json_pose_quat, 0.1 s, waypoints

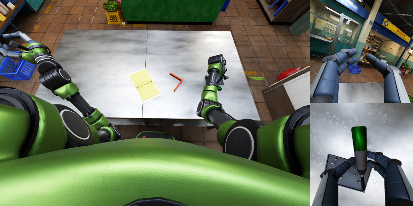R 579 -457 811, -29 -14 -95, -43 90 0, 23, tips 0 -21 145, 12 20 146, -12 19 146. L 433 611 1267, 24 95 22, 92 -29 28, 19, tips 0 19 145, 12 -18 146, -12 -17 146. Base. Camera 88 3 1577, 36 2 -93, 6 -100 0
{"right": {"position": [0.579, -0.457, 0.811], "rotation": [0.159, 0.219, -0.962, 0.038], "gripper": 0.023, "thumb": [0.000, -0.021, 0.145], "index": [0.012, 0.020, 0.146], "middle": [-0.012, 0.019, 0.146]}, "left": {"position": [0.433, 0.611, 1.267], "rotation": [0.387, -0.434, -0.451, -0.678], "gripper": 0.019, "thumb": [0.000, 0.019, 0.145], "index": [0.012, -0.018, 0.146], "middle": [-0.012, -0.017, 0.146]}, "base": [0.000, 0.000, 0.000]}

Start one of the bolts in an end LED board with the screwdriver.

{"right": {"position": [0.581, -0.456, 0.807], "rotation": [0.139, 0.224, -0.964, 0.033], "gripper": 0.009, "thumb": [0.000, -0.001, 0.137], "index": [0.012, 0.003, 0.140], "middle": [-0.012, 0.002, 0.139]}, "left": {"position": [0.434, 0.611, 1.266], "rotation": [0.386, -0.439, -0.451, -0.674]}}
